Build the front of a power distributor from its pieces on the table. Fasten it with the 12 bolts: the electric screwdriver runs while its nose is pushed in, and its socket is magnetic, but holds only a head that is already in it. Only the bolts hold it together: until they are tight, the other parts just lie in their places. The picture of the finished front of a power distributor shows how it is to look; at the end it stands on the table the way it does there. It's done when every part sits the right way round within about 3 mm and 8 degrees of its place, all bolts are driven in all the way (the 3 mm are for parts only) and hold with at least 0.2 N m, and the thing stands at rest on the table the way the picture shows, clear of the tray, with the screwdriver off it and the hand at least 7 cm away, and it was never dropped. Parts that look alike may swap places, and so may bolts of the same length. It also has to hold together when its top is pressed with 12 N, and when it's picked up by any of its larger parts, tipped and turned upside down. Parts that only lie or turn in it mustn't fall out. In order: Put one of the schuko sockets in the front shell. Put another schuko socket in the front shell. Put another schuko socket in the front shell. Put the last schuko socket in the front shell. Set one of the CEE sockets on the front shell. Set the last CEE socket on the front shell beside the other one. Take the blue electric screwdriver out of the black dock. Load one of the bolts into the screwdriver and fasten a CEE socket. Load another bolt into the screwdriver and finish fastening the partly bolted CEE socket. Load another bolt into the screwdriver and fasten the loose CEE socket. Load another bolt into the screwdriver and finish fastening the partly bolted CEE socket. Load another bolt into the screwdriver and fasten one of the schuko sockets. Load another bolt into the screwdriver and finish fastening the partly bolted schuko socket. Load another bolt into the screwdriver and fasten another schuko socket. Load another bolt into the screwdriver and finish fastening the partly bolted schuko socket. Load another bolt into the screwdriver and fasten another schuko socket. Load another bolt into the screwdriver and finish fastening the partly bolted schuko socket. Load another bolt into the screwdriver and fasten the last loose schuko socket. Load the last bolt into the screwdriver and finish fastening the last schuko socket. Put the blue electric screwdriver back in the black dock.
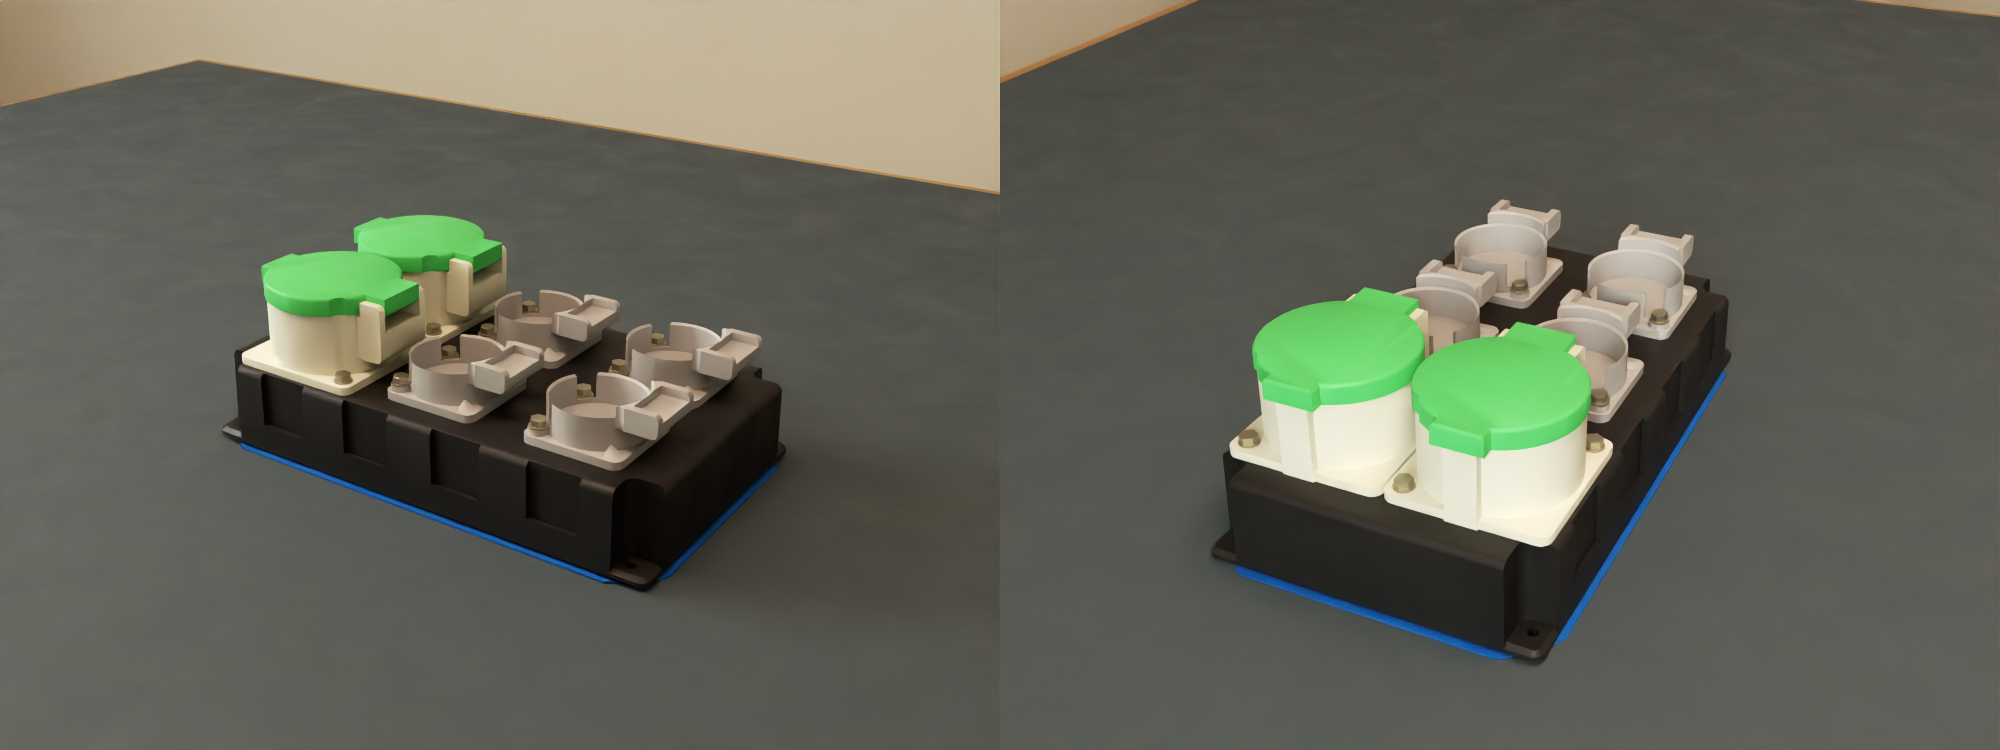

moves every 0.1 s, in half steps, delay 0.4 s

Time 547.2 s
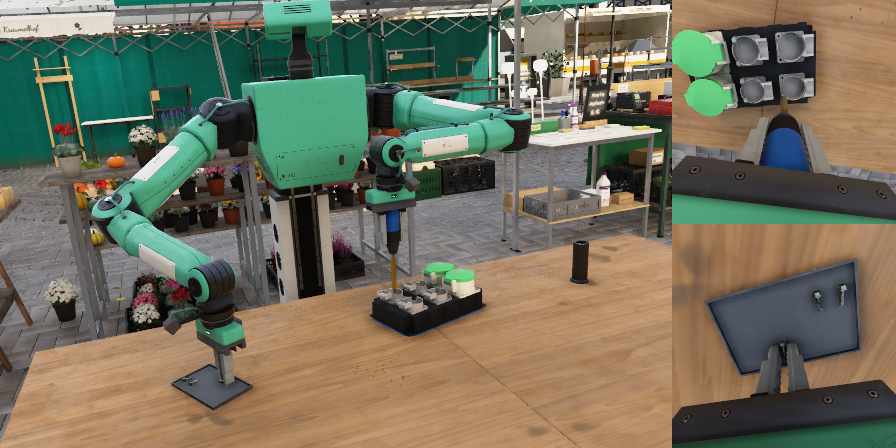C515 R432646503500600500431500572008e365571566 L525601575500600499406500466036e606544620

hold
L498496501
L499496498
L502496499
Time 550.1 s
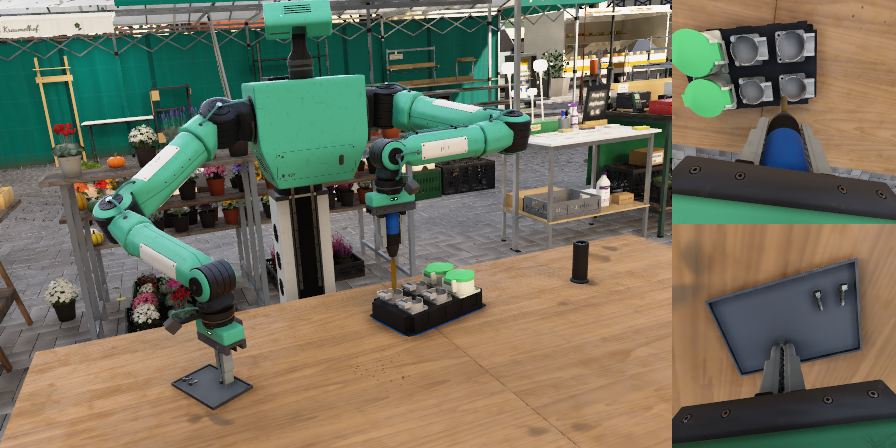C515 R432646503500600500431500572003e366571566 L524603575500600499406500466036e606545620

hold
L499508503
hold
L499508503
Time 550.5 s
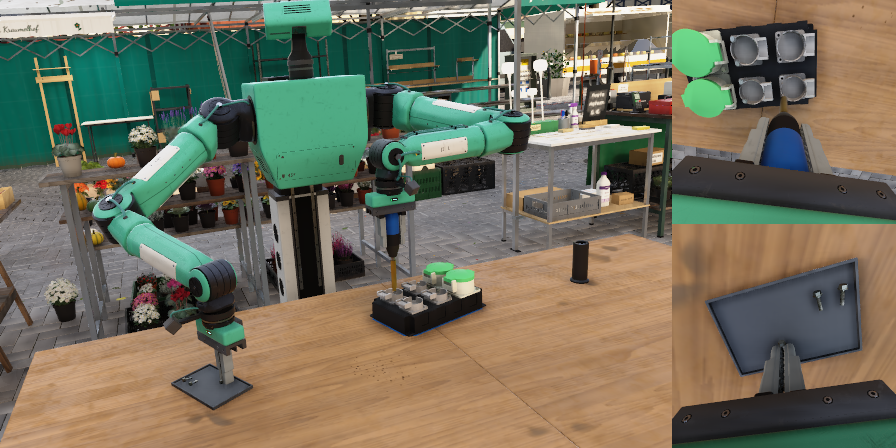C515 R432646503500600500431500572003e366571565 L524603575501600499406500466036e606545620

L501508502
L501508502
L501508502
L503510501
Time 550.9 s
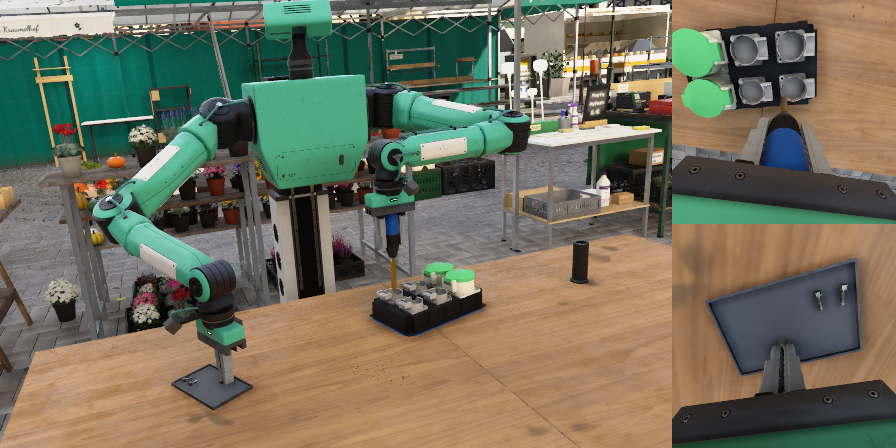C515 R432646503500600500431500572003e366571565 L524603575501600499406501466036e605545620

hold
L504508503
L504508503
hold
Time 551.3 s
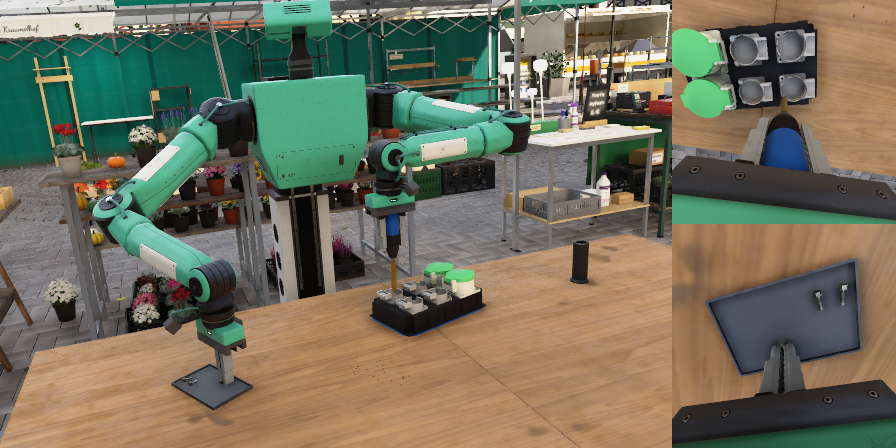C515 R432646503500600500431500572003e366571565 L524603575501600500406501466036e606545620

L503510501
L501510502
hold
L499508503
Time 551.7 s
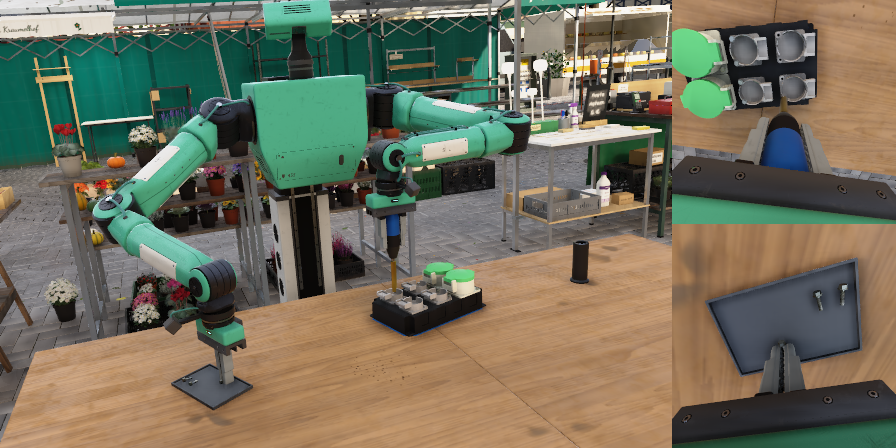C515 R432646503500600500431500572003e366571565 L525604575500600500406500466036e606546620

hold
hold
L501508502
L501510502
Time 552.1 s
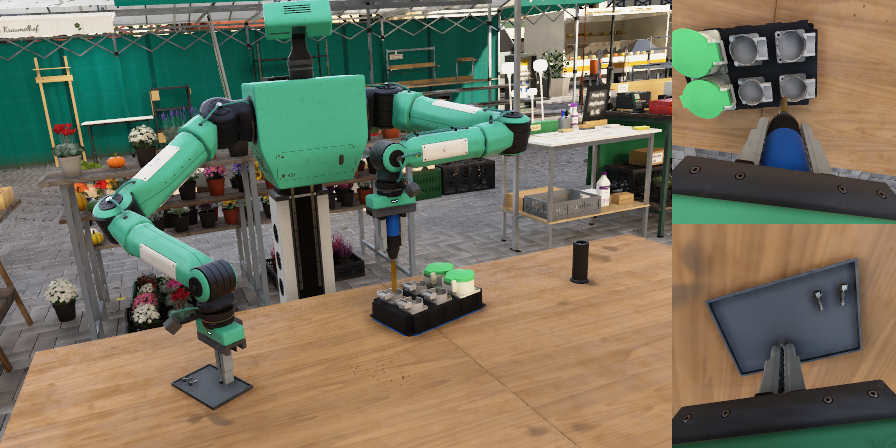C515 R432646503500600500431500572003e366571565 L525604575500600500406500466036e606546620

hold
hold
hold
hold
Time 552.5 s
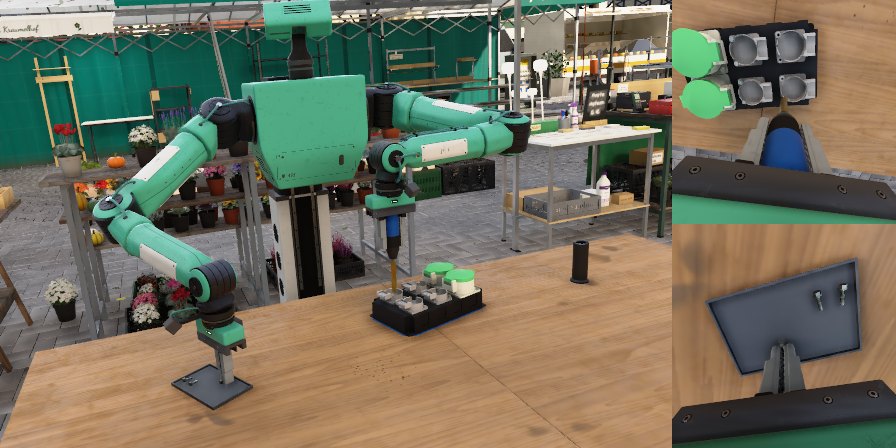C515 R432646503500600500431500572003e366571565 L524604575500600500406500466036e606546620

L501510502
hold
hold
hold
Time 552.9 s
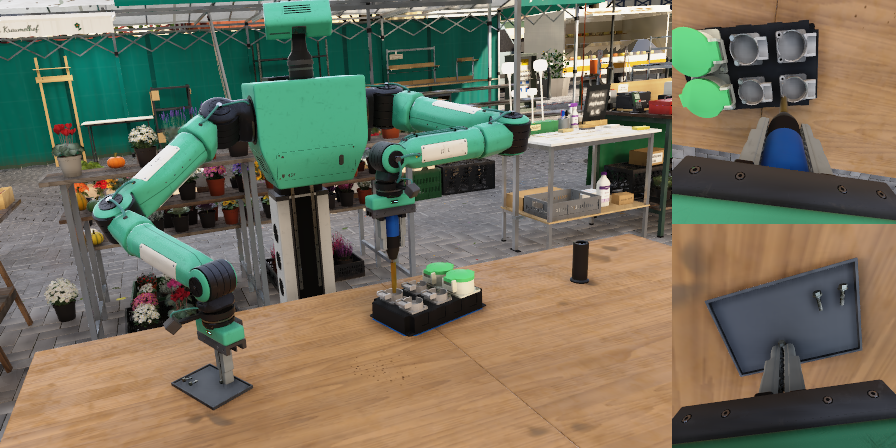C515 R432646503500600500431500572003e366571565 L524604575501600500406500465036e606546620

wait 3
Le465672540
hold
hold
R499500503
hold
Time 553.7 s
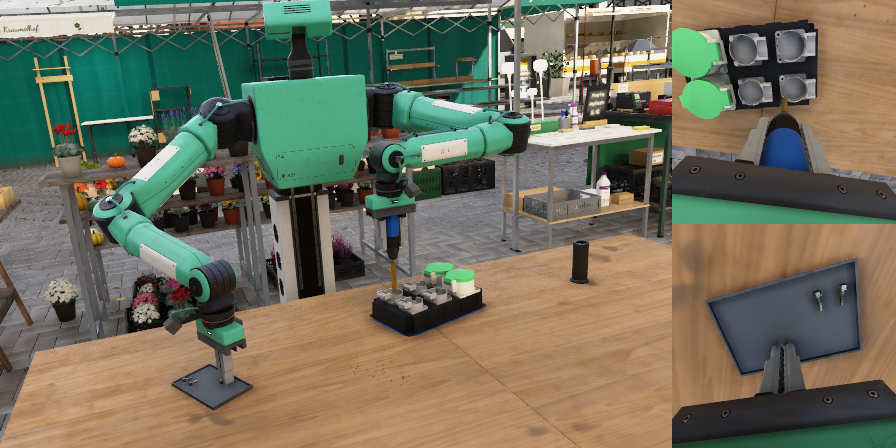C515 R432646503500600500431500572002e366571565 L524604575501600500406501466036e606546620

hold
hold
hold
hold
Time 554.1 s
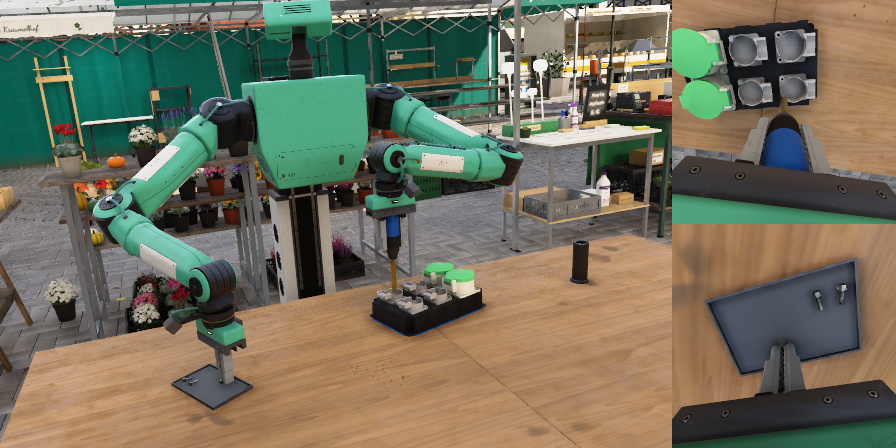C515 R432646503500600500431500572002e366571566 L524604575500600499406500466036e601567625

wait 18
R501498502 L501506502
R501482502 L501494502e507482496
R502466504499498498500 L501478502e512460489
R517456514501482490500 L497462499
R534458529503464480500 L490446494e500448475
R549466539502448471500 L469442476e481440453
R553478542499440466500 L447446458
R555484541498436463500 L432452448e441464430
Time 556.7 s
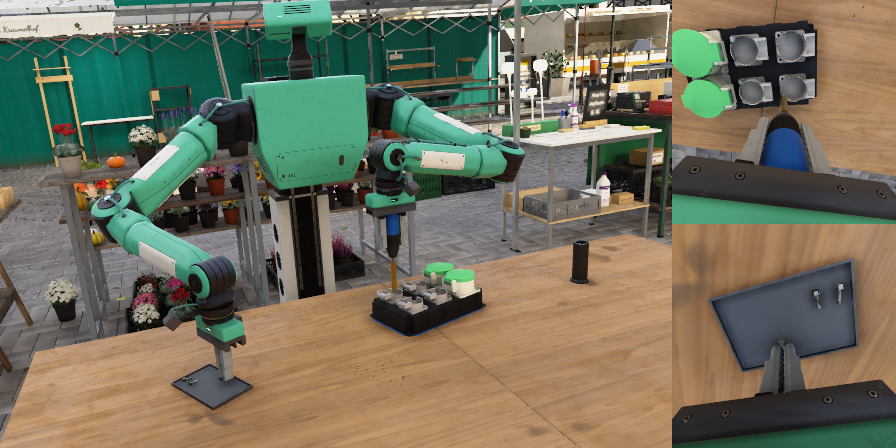C515 R432643503500600500430500572003e365570566 L525603575500600500406500466036e602563623

R551484538494434460500 L431456445e439444431
R548482537488436458500 L431456442
R547482536483438457500 L430454443e429458441
R547482536479440457500 L429456446
